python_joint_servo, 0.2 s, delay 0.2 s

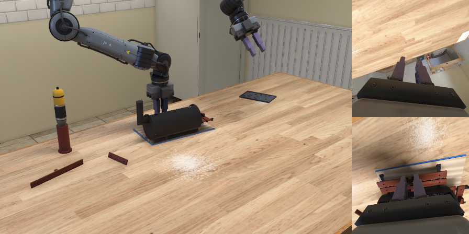R joints 5 11 -64 79 -26 -69 98, 210 18 56, 0 1 -100, 16 99 1, 20. L joints 56 75 -110 123 4 -51 62, 411 329 290, 64 6 -77, 35 86 36, 30. Torso joints 664. Base. Camera 1395 -881 647, -72 59 -38, 64 77 -1
right.servo_j([0.079, 0.187, -1.118, 1.379, -0.458, -1.205, 1.708])
right.gripper.move(0.020)
left.servo_j([0.980, 1.301, -1.918, 2.152, 0.068, -0.895, 1.082])
left.gripper.move(0.030)
torso.move(0.664)
base.move(0.000, 0.000, 0.000)

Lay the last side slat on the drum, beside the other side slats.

right.servo_j([-0.004, 0.200, -0.974, 1.585, -0.588, -1.376, 1.674])
left.servo_j([0.981, 1.301, -1.917, 2.151, 0.066, -0.895, 1.083])
